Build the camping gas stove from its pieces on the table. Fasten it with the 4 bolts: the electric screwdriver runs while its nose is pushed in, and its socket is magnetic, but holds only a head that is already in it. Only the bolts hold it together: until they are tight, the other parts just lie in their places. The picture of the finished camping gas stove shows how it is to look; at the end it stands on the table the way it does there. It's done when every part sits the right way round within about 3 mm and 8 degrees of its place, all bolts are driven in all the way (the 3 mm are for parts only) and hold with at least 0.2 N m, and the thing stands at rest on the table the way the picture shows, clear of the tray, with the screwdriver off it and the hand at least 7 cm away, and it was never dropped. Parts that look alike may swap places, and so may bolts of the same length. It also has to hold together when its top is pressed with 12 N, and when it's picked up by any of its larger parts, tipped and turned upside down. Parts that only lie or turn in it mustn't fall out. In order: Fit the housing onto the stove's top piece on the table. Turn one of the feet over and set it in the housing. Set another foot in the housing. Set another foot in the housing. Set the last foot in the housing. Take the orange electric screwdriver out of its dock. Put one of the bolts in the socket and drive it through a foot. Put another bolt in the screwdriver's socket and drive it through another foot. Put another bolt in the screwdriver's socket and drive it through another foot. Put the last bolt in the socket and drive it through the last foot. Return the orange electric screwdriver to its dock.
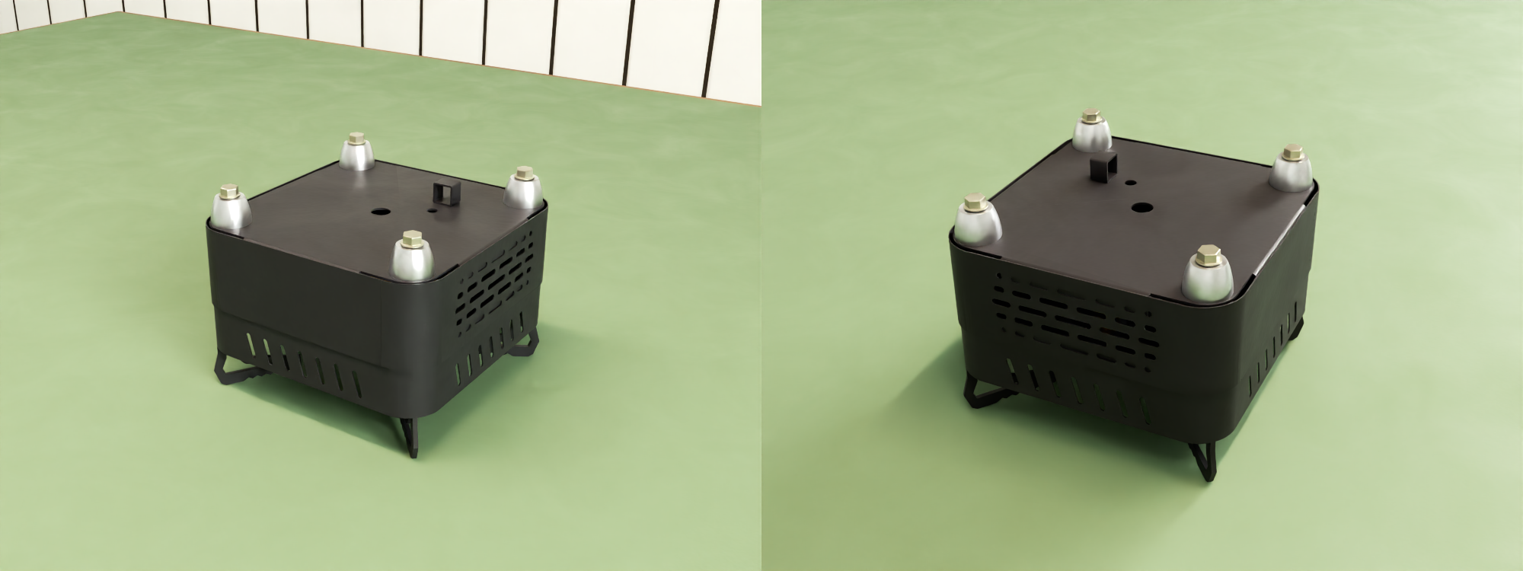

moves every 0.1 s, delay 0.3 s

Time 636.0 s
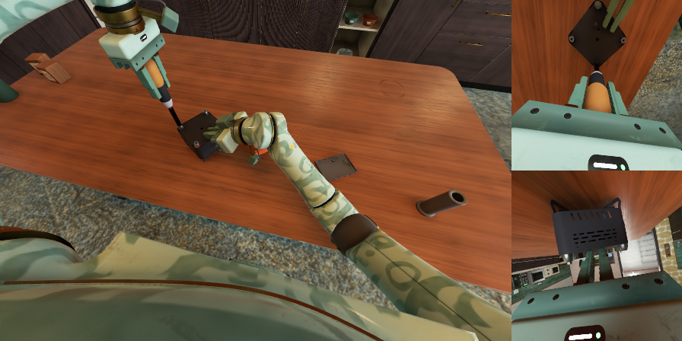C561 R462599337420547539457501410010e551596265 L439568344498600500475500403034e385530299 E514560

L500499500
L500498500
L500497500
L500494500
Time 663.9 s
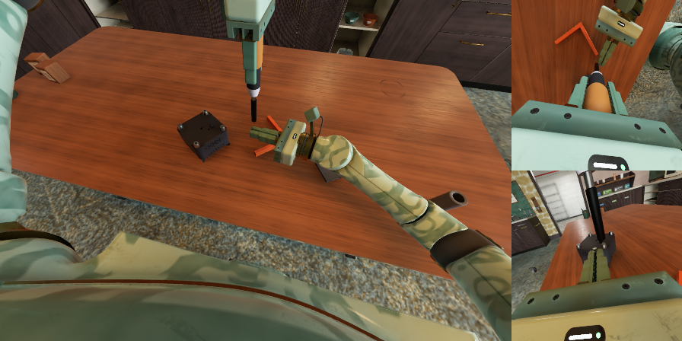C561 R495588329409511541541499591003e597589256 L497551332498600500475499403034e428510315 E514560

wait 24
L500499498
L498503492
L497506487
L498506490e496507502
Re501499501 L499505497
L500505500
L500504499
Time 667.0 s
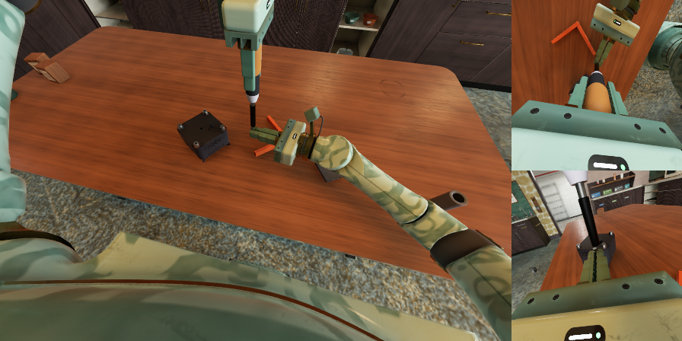C561 R495588329409511541541499591003e597590256 L497553329498600500475500403034e427511315 E514560

L499506498
L500506500
hold
L500502499
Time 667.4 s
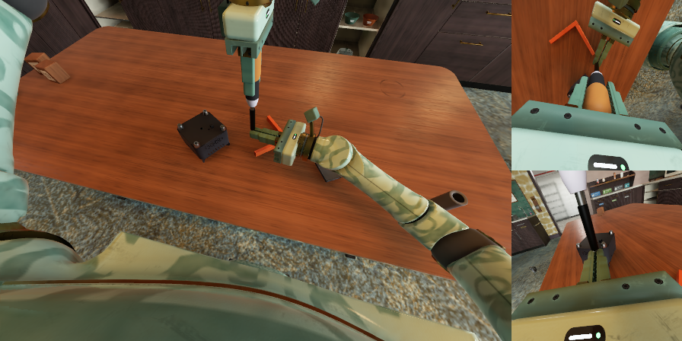C561 R496589329409512541541499591003e597589256 L497555328498600500475499403034e427513316 E514560

L500498499
L500496499
hold
hold
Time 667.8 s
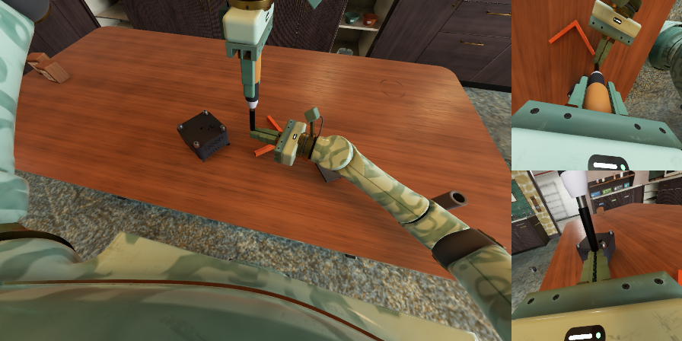C561 R496589329409511541541499591003e597589256 L496555328498600500475499403034e427513316 E514560

hold
hold
hold
hold
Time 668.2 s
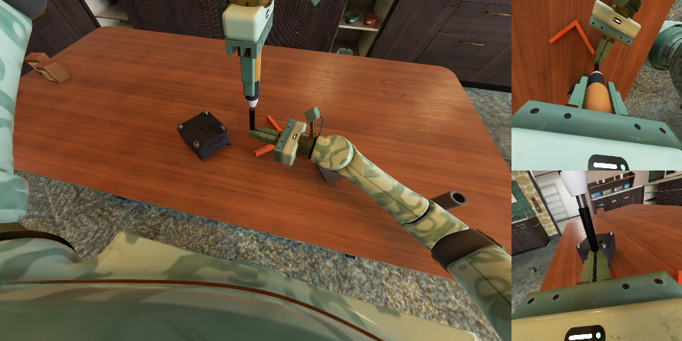C561 R495588329409511541541499591000e597589256 L496555328498600500475499403034e427513316 E514560

hold
L499497499
L499496499
hold
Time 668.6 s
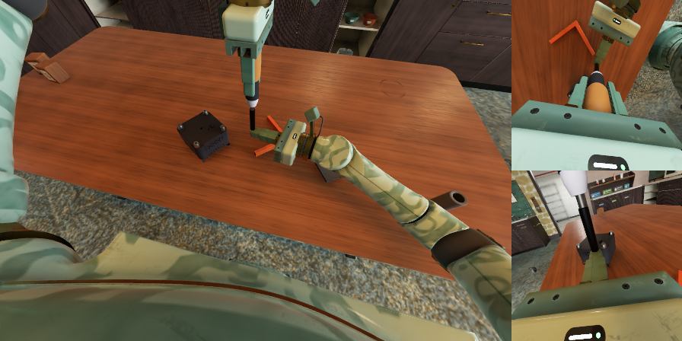C561 R495588329409511541541499591000e597589256 L497555328498600500475499403034e427513316 E514560

hold
L500498500
hold
hold
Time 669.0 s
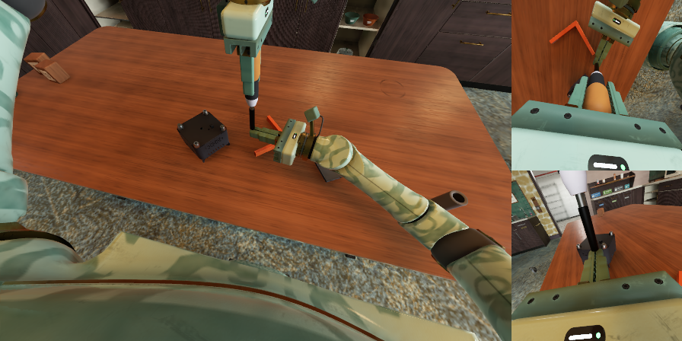C561 R495588329409511541541499591002e597589256 L496554328498600500475499403034e426513316 E514560

hold
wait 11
R500500499500500500515
hold
hold
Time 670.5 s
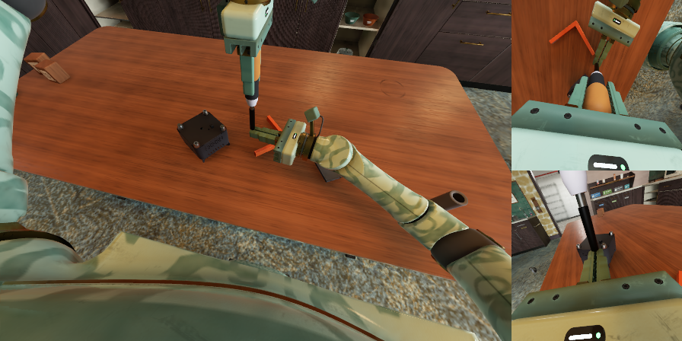C561 R495588329409511541541499591003e597589256 L496554328498600499475499403034e426513316 E514560

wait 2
L494498501
L487498503
L476499503
L467500501
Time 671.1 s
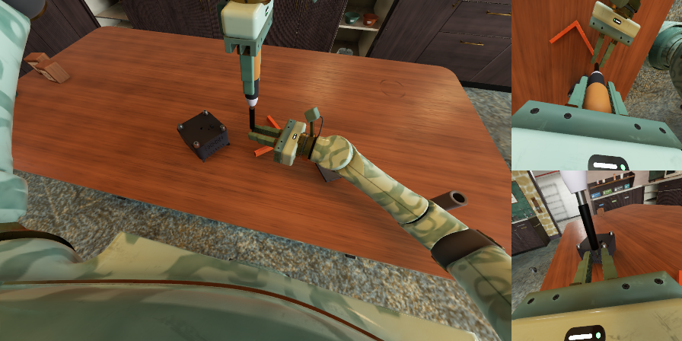C561 R496588329409511541541499591018e597589256 L496554329498600500475499403034e426513316 E514560

L459501497
R499499500500500500503 L455501494
R493499500500500499500 L454501492
R484500501499500497493 L455500492
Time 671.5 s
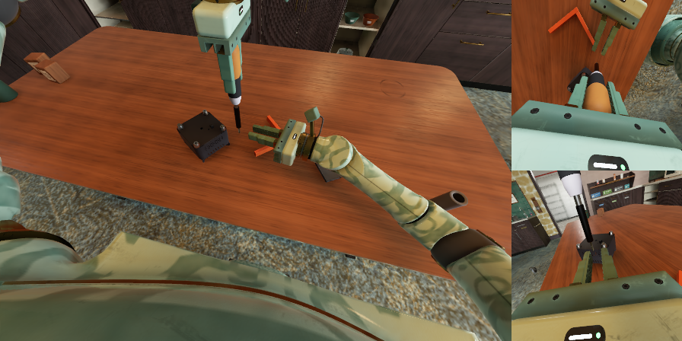C561 R495588329409511541541499591018e597589256 L483555329499600500475500403034e414514313 E514560

R472501504498501494500 L459501493
R462501506496502492491 L464502494
R455502507496503491500 L475505496
R452503509496504491500 L487507498
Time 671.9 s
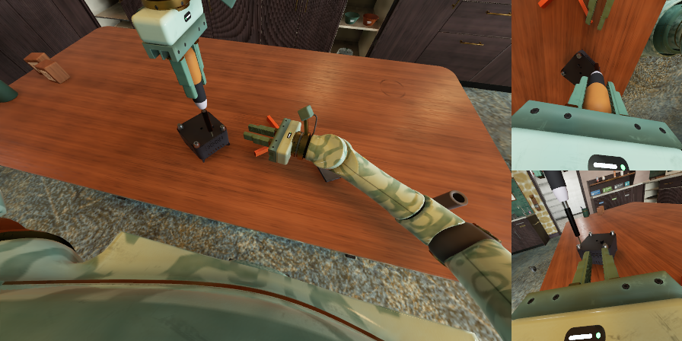C561 R491589330410514541541499591014e596588259 L466555327499600500475500403034e401516307 E514560

R458507509496503492500 L496506499
R468512509497502494500
R478517507
R485519506500501499503
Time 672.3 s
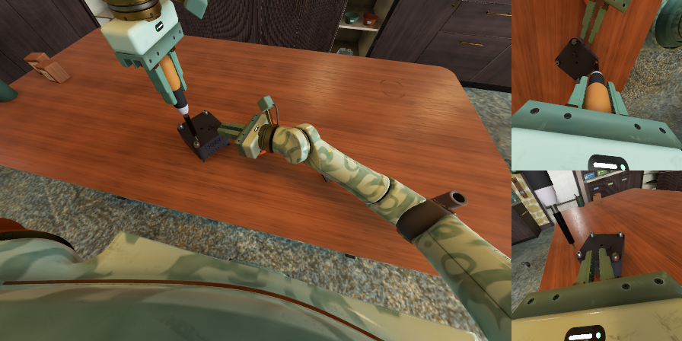C561 R472590333414527543544499590011e582587269 L458558325498600500475499403034e392519301 E514560

R492516503
R497511501500500500496
R500507499
R500505499
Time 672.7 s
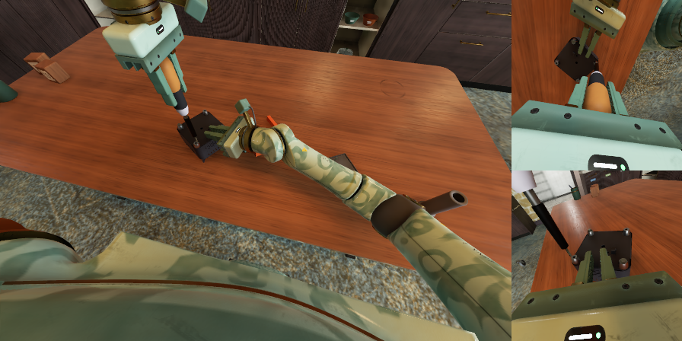C561 R463598336415531543545498589014e570588272 L458558325498600500475499403034e391520301 E514560

R501506499
R501506500 L500499500
hold
hold
